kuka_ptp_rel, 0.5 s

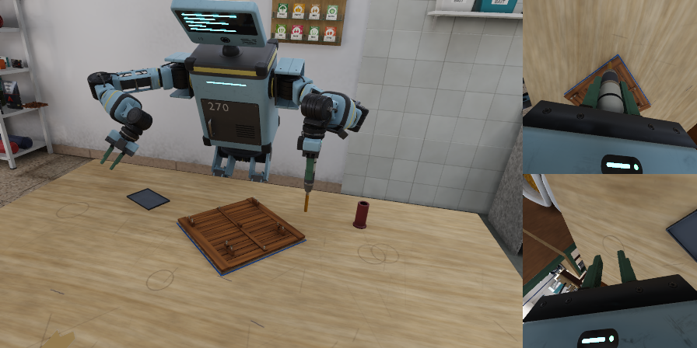R joints 104 58 -101 123 -141 93 -133, 492 -352 135, 46 -45 -77, -24 77 -59, 28. L joints 93 56 -55 88 77 -107 -63, 532 407 227, 0 0 -100, 100 0 0, 31. Torso joints 436. Base. Camera 1493 474 646, -89 -20 -41, -24 97 4

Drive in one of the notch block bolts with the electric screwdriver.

R: PTP_REL {A1 -0.07, A2 -0.04, A3 -0.03, A4 0.00, A5 -0.04, A6 0.02, A7 0.06}
L: PTP_REL {A1 0.16, A2 -9.98, A3 -2.48, A4 -6.49, A5 -4.31, A6 2.21, A7 2.74}
L: GRIP(0.0)
